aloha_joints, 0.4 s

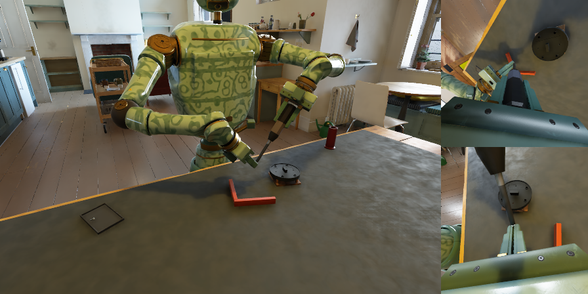R joints 55 40 -66 101 103 -66 155, 460 -66 850, 2 67 -74, 100 -3 0, 2. L joints 83 38 -78 106 118 -76 34, 464 42 983, -3 -58 -82, 77 51 -38, 32. Torso joints 312. Base. Camera 1074 -507 1252, -81 42 -41, 46 89 -1
[1.456, 0.668, -1.362, 1.853, 2.053, -1.327, 0.586, 0.29, 0.954, 0.700, -1.152, 1.756, 1.791, -1.151, 2.699, 0.01, 0.312, 0.000, 0.000, 0.000]

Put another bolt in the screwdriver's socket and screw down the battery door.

[1.493, 0.674, -1.411, 1.857, 2.064, -1.288, 0.890, 0.00, 0.953, 0.701, -1.150, 1.759, 1.793, -1.148, 2.698, 0.00, 0.312, 0.000, 0.000, 0.000]
